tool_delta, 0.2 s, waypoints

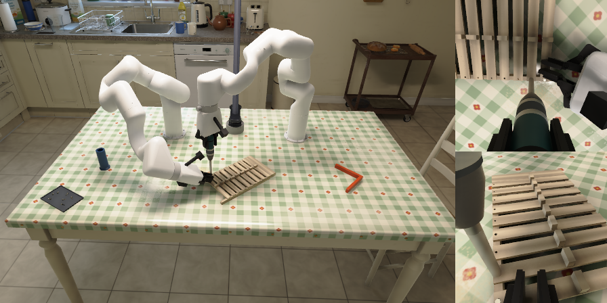R -85 846 1036, 78 50 38, 44 0 -90, 11. L -70 696 1084, 1 100 -1, -76 0 -64, 34. Camera 891, 0 57 82, 100 -1 0

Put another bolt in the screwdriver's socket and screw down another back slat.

R498499502500500500500 L501499505500500500466
